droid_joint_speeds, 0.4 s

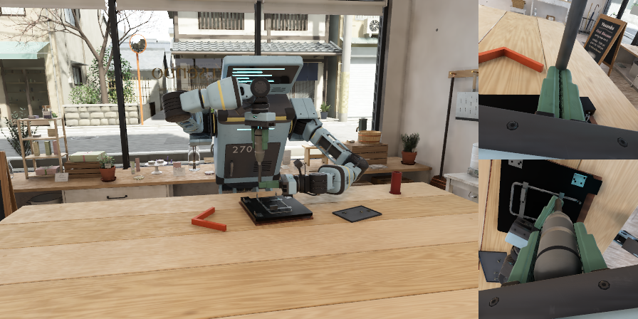R joints 140 20 -82 100 -72 100 -42, 452 -41 1008, 0 0 -100, -82 -57 0, 37. L joints 81 34 -67 99 142 -43 95, 455 -33 860, -18 -98 -2, -98 18 0, 2. Torso joints 320. Base. Camera 1572 -287 1201, -97 15 -21, 15 99 -1

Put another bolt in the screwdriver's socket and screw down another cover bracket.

[0.01, 0.01, -0.02, 0.00, 0.01, -0.01, -0.01, 0.76, -0.03, -0.01, 0.00, -0.03, 0.00, -0.01, -0.03, 1.00, 0.011, 0.000, 0.000, 0.000]
